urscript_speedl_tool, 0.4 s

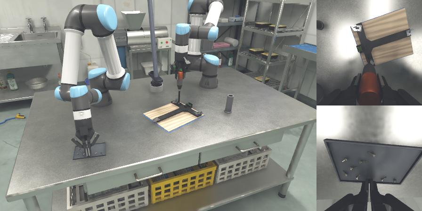R -325 670 800, 12 91 -39, 96 0 29, 2. L 134 485 1279, 0 100 0, -94 0 -35, 35. Camera 700, 0 48 88, 100 0 0

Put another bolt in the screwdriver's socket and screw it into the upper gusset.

speedl(in_tool([-0.010, 0.000, -0.023, 0.00, 0.00, 0.00]), a=5) # right
rq_move(255) # right
speedl(in_tool([0.000, 0.000, -0.008, 0.00, 0.00, 0.00]), a=5) # left
rq_move(254) # left
